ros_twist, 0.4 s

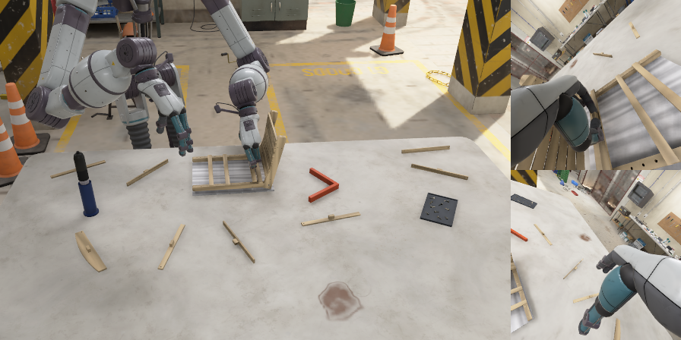R 650 -297 283, 0 0 -100, 100 0 0, 119, tips 21 -13 152, 30 130 154, 6 130 155. L 615 25 47, 12 10 -99, -88 47 -6, 5, tips 25 -39 133, 27 -73 135, 9 -56 79. Base. Camera 1740 -897 966, -65 54 -54, 64 77 0

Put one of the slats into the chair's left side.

right_twist: {linear: {x: 0.000, y: 0.000, z: 0.000}, angular: {x: 0.00, y: 0.00, z: 0.00}}
right_gripper: {position: 0.119}
right_thumb: {thumb_x: 0.000, thumb_y: 0.000, thumb_z: 0.000}
right_index: {index_x: 0.000, index_y: 0.000, index_z: 0.000}
right_middle: {middle_x: 0.000, middle_y: 0.000, middle_z: 0.000}
left_twist: {linear: {x: 0.001, y: 0.008, z: -0.016}, angular: {x: 0.00, y: 0.00, z: 0.00}}
left_gripper: {position: 0.000}
left_thumb: {thumb_x: 0.000, thumb_y: 0.000, thumb_z: 0.000}
left_index: {index_x: 0.000, index_y: 0.000, index_z: 0.000}
left_middle: {middle_x: 0.000, middle_y: 0.000, middle_z: 0.000}
cmd_vel: {linear: {x: 0.000, y: 0.000}, angular: {z: 0.000}}
